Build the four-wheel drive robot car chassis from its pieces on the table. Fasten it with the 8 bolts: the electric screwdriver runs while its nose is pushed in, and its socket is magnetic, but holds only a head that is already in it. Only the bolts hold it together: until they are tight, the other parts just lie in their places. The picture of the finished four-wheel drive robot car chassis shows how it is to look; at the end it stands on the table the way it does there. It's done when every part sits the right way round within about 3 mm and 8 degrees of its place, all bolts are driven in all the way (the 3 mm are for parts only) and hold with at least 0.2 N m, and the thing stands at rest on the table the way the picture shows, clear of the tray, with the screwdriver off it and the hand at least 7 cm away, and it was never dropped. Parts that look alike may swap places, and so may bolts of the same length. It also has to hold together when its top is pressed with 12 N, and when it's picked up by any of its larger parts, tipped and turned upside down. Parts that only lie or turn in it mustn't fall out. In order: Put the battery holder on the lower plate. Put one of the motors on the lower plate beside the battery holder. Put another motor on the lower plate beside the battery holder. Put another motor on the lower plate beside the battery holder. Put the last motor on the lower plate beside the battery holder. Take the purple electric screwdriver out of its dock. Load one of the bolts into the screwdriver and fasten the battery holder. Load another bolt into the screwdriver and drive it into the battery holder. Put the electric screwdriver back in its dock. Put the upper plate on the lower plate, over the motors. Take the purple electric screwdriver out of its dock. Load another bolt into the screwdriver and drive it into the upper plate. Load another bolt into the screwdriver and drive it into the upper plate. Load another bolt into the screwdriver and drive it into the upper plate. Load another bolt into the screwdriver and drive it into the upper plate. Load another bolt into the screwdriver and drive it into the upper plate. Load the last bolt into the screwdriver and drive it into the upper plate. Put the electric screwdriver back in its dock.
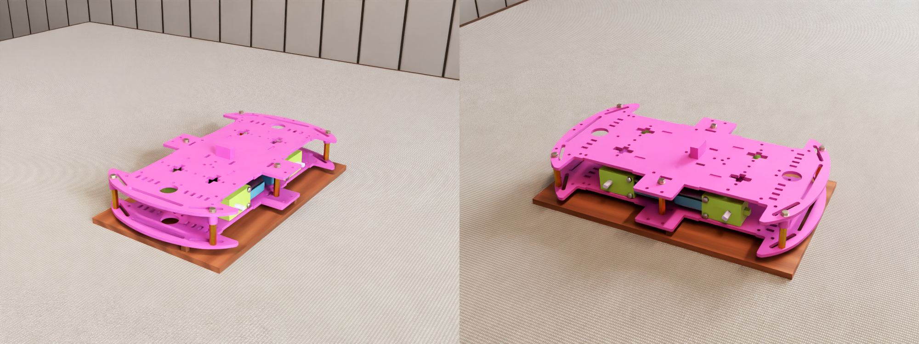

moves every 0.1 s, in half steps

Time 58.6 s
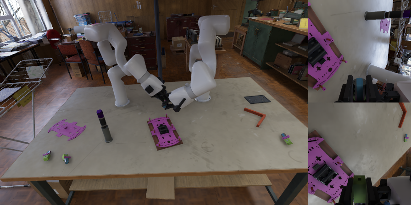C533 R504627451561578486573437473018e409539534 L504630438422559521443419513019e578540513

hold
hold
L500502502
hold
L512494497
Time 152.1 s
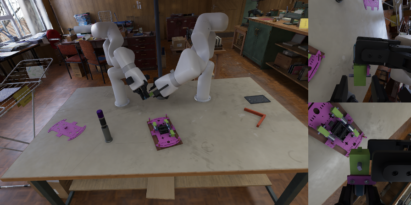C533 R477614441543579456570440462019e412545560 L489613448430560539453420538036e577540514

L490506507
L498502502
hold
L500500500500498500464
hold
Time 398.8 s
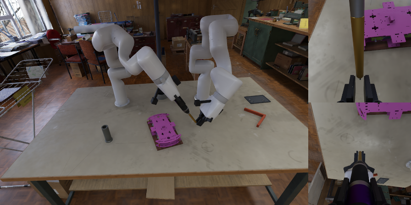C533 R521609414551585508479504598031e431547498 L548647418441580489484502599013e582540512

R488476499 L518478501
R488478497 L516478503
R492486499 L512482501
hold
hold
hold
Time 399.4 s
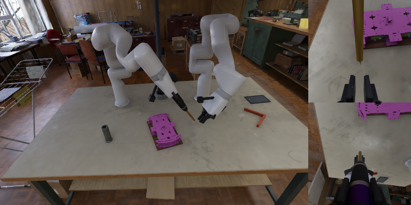C533 R519605413551585507479504598031e431547499 L551643419441580488484502599013e583539516

hold
hold
hold
hold
hold
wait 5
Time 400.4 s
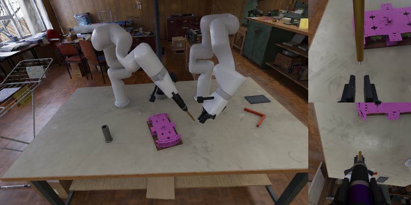C533 R519605414551586508479504598031e431547499 L551643419441580489484502599013e583539516

R498498500498498502500 L496500500500500502487
R488500497496488506500 L482504499500504504500
R476504494493476510500 L462510496500510506500
R461510488487466515500 L436514496501514510500
R457510487483456517500 L420518497499516512500
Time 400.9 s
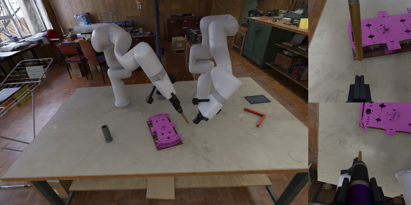C533 R513607412541590510460508591031e431548497 L541645418436577493491501600000e581540511

R453510487483452521500 L408518498499520514500
R447512487483452523500 L406518496499520516500
R449510487481450523500 L401520494501520516500
R451510487481450521500 L403522494501520516500
R451512487483452521500 L404520496499520516500
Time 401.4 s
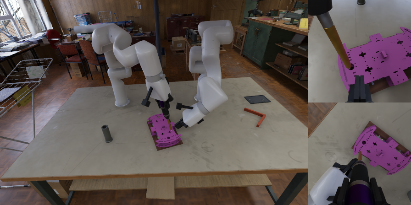C533 R500610409518598508423509563031e432550494 L516651417426567506510501600000e575545498

R451514485483452523500 L410522498499518514500
R457522485483456521500 L430534499501514510500
R467532490487466515500 L458542499501508508500
R480536493493480508500 L480542499
R492532497 L494532498
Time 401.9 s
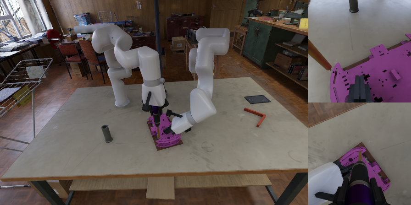C533 R491617406503600500407502537031e432549495 L503659417423562514519502598000e569552486

R500520500 L502516498
hold
R500496500498500500500
hold
hold
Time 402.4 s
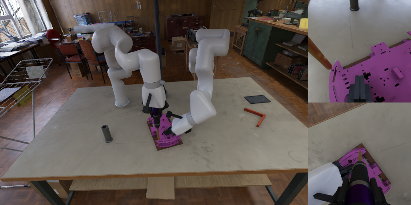C533 R491619406502600499407502536031e432549495 L503661417422562513519502598000e569553485

hold
hold
hold
hold
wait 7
R500504500
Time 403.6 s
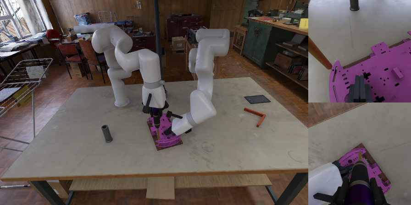C533 R491619406502600499407502536031e432549495 L503661416422562513519502598000e569553485

R500510502
R500512502
R500508500
hold
hold
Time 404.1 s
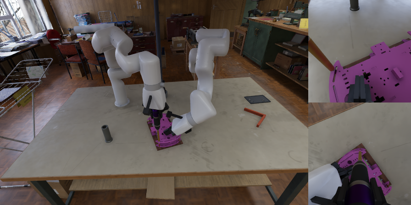C533 R491622406502600499407502536031e432549495 L503661417422562513519502598000e569553485

hold
hold
R500498500
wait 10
R500502500
R500506500
R500508500
R500506500
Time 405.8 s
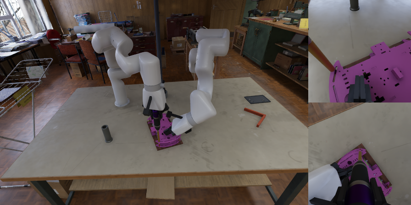C533 R491623406502600499407502536031e432549495 L503661417422562513519502598000e569553485

R500508500
R500508500
R500510500
R500510500
hold
R500510500
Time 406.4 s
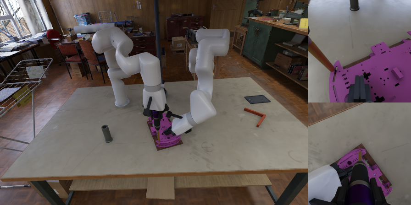C533 R491623406502600500407502536031e432549494 L503661417422562513519502598000e569553485

hold
R500512500
hold
hold
hold
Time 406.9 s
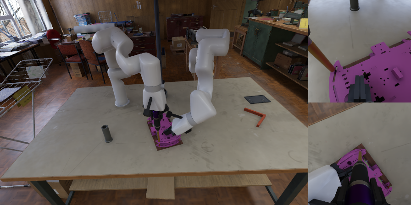C533 R491623406502600500407502536031e432549494 L503661417422562513519502598000e569553485

hold
hold
R500512500
hold
hold
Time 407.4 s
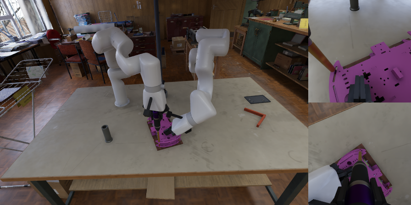C533 R491624406502600500407502536031e432549494 L503661417422562513519502598000e569553485

hold
hold
hold
hold
hold
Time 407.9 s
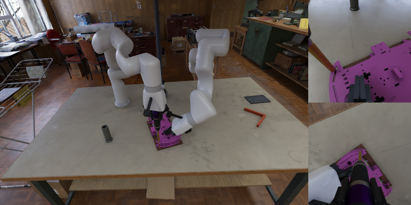C533 R491624406502600500407502536031e432549494 L503661417422562513519502598000e569553485

hold
R498512500
hold
hold
hold
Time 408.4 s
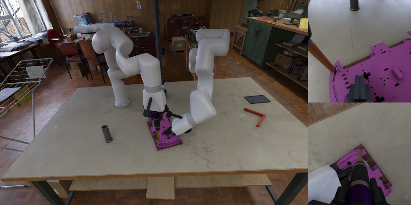C533 R491624406502600500407502536031e432549494 L503661417422562513519502598000e569553485

R500510502
hold
hold
R500510500
hold
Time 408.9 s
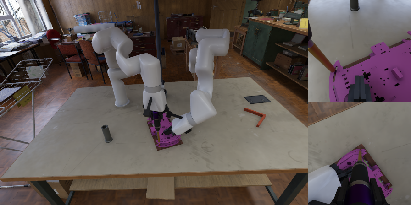C533 R491624406502600500407502536031e432549494 L503661417422562513519502598000e569553485

hold
hold
R500512500
hold
R498510500
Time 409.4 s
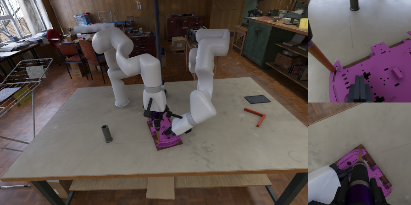C533 R491624406502600500407502536031e432549494 L503661417422562513519502598000e569553485

hold
hold
Re512498507
hold
hold
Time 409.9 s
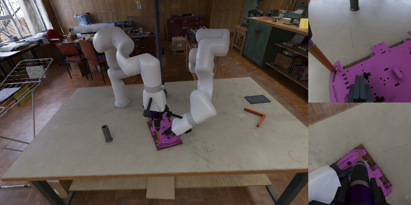C533 R491624406502600500407502536031e433549495 L503661417422562513519502598000e569553485

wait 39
L500502500
L500506500
L502508500
L502508500
R500508500 L502508500
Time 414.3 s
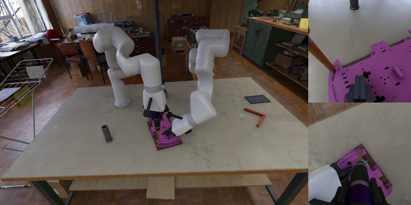C533 R491624406502600500407502536031e433549495 L503662417422562513519502598000e569553484

R500500500 L500510500
R500492500 L500508500
R500484502
R502468500
R502446500
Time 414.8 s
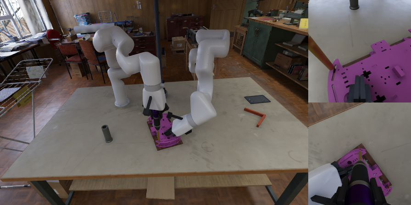C533 R491621406502600499407502536031e433549496 L503663416422561513519502598000e569554484

R502446502
R502456502
R502468500 L500498500
R500482500 L500478502
R508494501502500496500 L508456507500498498500
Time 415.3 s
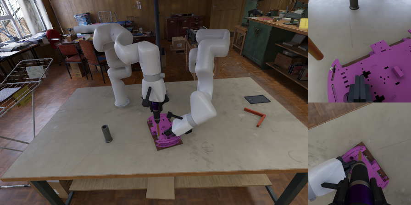C533 R492611406502600499407502536031e433548496 L503661417422562514518502598000e569553485

R526498506503500488500 L527440516502494498500
R545496509503500480500 L552450531508488495509
R557496514504500472500 L573466541512484493500
R563496514506500466500 L585480551515484491500
R565496516506500466500 L592486552515482491500
